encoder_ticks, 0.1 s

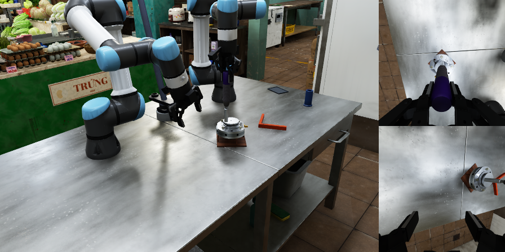R joints -9 -12 119 104 70 -9, 463 -264 231, -1 34 -94, 1 94 34, 85. L joints 36 7 88 95 90 122, 422 -5 310, 0 0 -100, -100 6 0, 31. Camera 1184 -959 673, -65 62 -43, 70 71 -4
1946,1915,3402,3232,2847,1943,85,2456,2127,3052,3132,3076,3439,31

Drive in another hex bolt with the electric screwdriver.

1946,1915,3402,3232,2846,1943,85,2463,2136,3041,3132,3074,3446,0
